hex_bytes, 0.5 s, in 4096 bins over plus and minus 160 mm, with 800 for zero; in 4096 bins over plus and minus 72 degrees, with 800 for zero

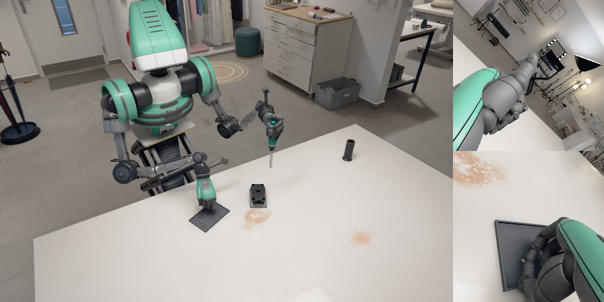R -100 973 963, 0 100 -4, 24 -4 -97, 0, tips 18 40 106, 19 52 108, 7 45 63, -10 43 56, -22 42 51. L 120 631 1011, -54 0 -84, -84 3 54, 0, tips 65 -95 80, 22 -39 70, 5 -37 70, -11 -34 68, -28 -40 73. Base. Camera 1738, -2 58 82, 100 4 0

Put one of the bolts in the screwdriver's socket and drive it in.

7F78007B4800800800FFF7FF7F27F97FA8128048007F28278027EF82D8047F9823800800800800800800FFF800800800800800800800800800800800800800800800800800800
